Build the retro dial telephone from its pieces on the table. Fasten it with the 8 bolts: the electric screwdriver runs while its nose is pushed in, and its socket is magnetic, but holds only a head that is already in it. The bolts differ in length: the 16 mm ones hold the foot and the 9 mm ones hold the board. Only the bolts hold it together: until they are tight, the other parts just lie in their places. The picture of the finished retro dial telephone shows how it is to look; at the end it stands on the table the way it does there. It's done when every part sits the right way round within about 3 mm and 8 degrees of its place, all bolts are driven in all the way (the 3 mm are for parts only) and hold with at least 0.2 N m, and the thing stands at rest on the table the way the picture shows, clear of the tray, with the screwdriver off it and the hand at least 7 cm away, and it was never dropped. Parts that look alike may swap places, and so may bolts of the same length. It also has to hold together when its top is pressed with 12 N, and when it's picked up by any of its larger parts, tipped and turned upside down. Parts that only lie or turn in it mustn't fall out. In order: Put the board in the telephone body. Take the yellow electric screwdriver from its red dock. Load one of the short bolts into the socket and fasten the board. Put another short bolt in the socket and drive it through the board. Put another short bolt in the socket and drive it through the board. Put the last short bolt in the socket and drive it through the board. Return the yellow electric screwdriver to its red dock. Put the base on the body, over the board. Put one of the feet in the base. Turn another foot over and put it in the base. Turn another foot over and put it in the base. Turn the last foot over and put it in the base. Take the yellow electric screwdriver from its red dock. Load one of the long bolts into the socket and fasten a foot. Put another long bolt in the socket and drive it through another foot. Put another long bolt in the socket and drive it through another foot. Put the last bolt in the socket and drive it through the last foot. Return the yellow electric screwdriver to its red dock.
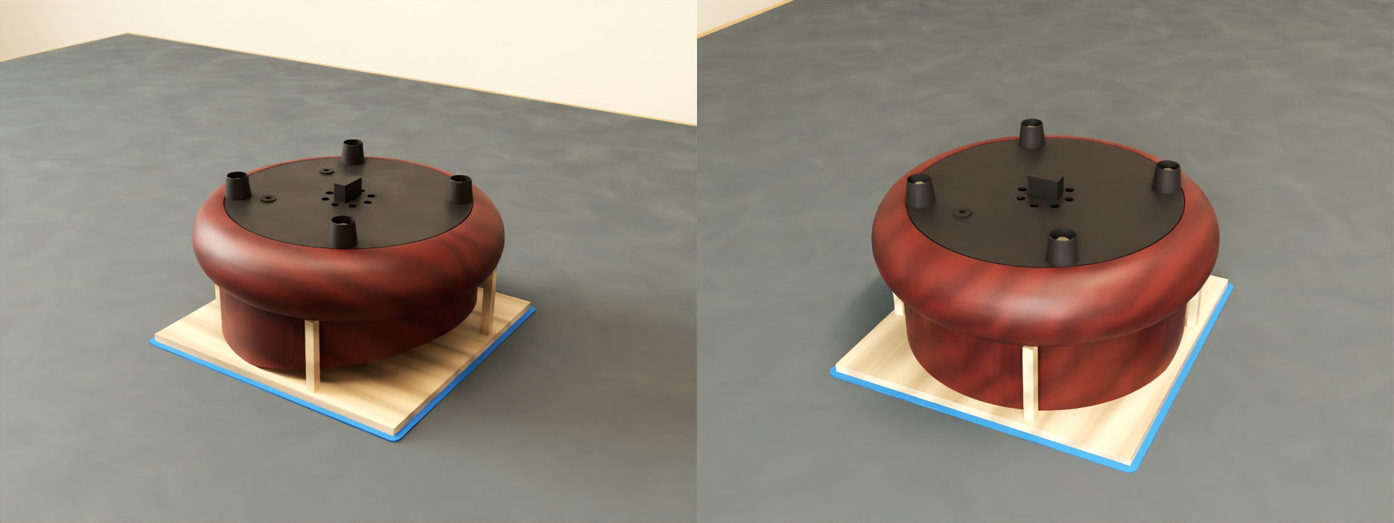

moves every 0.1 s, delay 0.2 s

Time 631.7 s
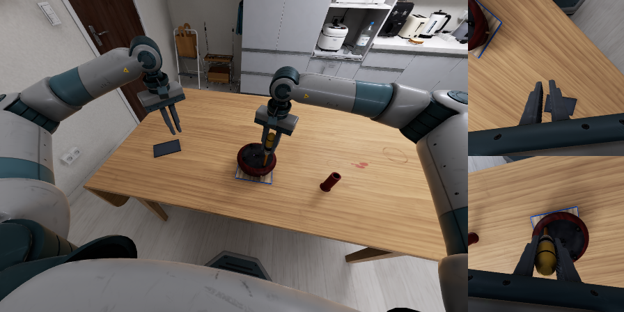C550 R536620354500600501414500552029e613554319 L445607366501600500422501437014e373561326

hold
hold
hold
R501505498
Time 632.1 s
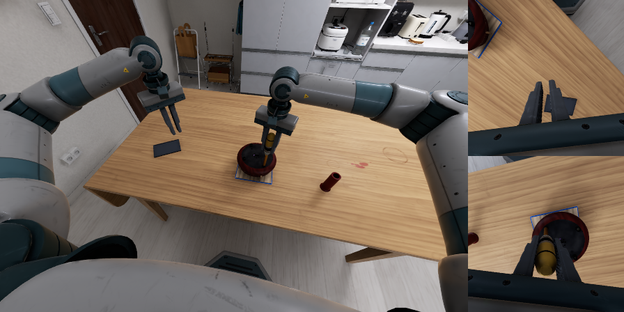C550 R536620354500600501414500552029e613554319 L445607366501600500422501437014e373561326

hold
R501505498
hold
R501506499
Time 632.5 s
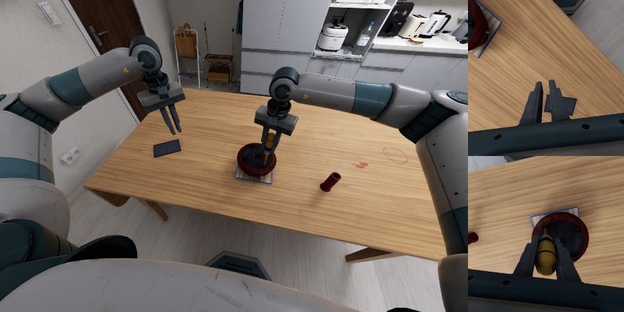C550 R536620354501600501414500551029e613554319 L445607366501600500422501437014e373561326

hold
hold
R501505498
hold
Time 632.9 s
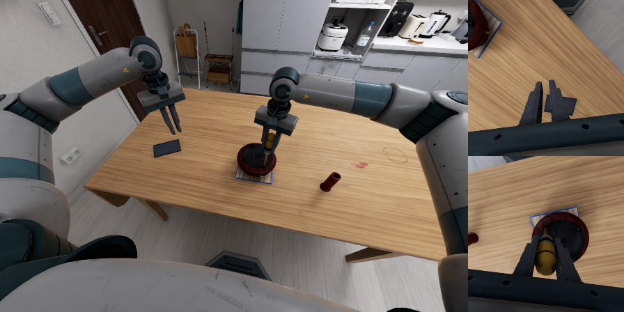C550 R536620355501600501414500552029e613554319 L445607366501600500422501437014e373561326

hold
hold
hold
hold
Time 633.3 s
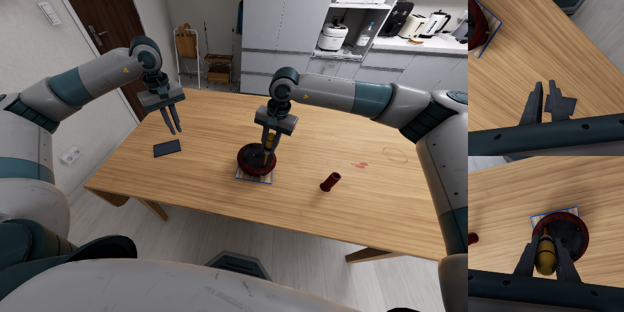C550 R536620354501600501414500552029e613554319 L445607366501600500422501437014e373561326

hold
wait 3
Re498535499
hold
hold
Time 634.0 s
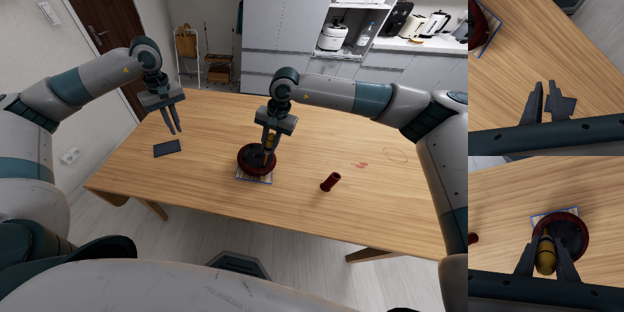C550 R536620354501600501414500552029e613555319 L445607366501600500422501437014e373561326

hold
hold
hold
hold
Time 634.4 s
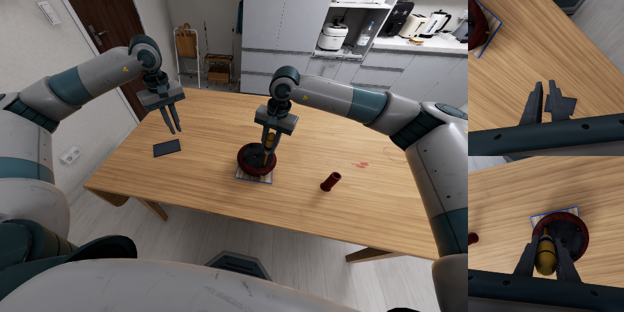C550 R536620354501600501414500552029e612561319 L445606366501600500422501437014e373561326

hold
hold
hold
hold
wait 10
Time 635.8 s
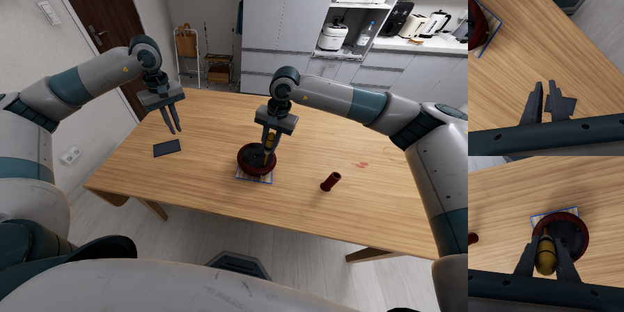C550 R536620354501600501414500552029e613561319 L445606366501600500422501437014e373561326

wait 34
R501502498
R501498498
R501491498
R503485498
R506479497
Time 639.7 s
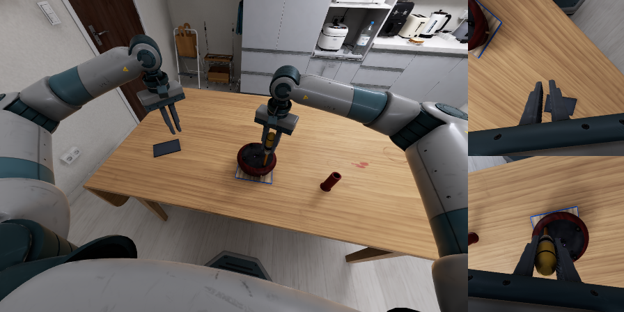C550 R536619354500600501414500552029e613560319 L445606366501600500422501437014e373561326

R514475496
R525478493
R538485491
R549491489
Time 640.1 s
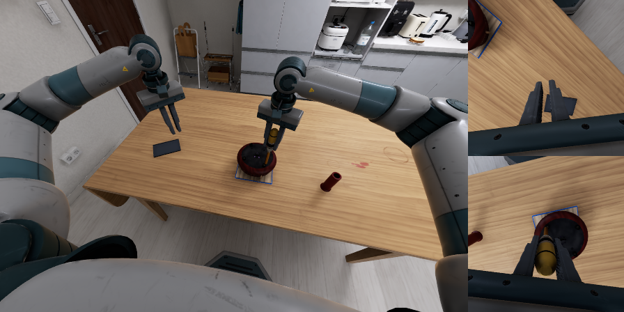C550 R539612353500600501414499552029e615557317 L445606366501600500422501437014e373561326

R555495488
R558497487
R559498487
R559498487
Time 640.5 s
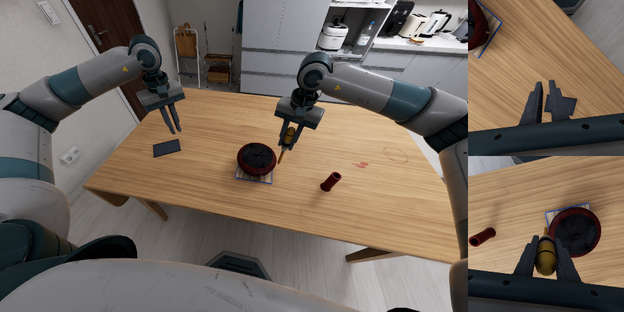C550 R555610350500600501414499552029e628556309 L445606366501600500422501437014e372561326

R559497488
R560497488
R560498487
R559498487e532497460
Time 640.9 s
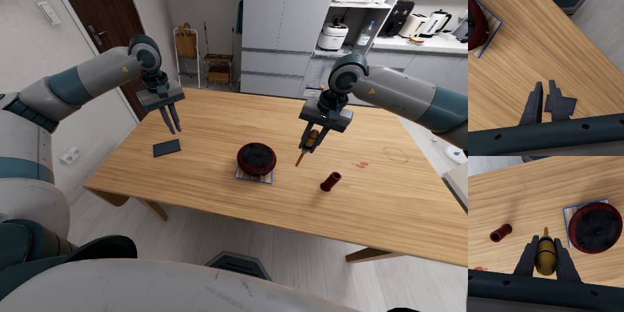C550 R573610347500600501414499552029e641557297 L445606366501600500422501437014e372561326

R559498487
R559498487
R558499487
R556498487
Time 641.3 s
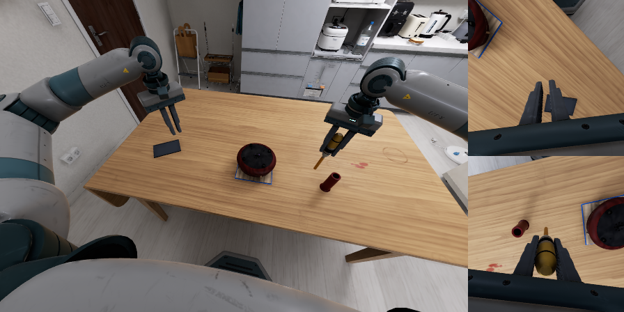C550 R592611344500600501414499552029e652557284 L445607366501600500422501437014e372561326

R548497489
R537497491
R524497494
R513498496
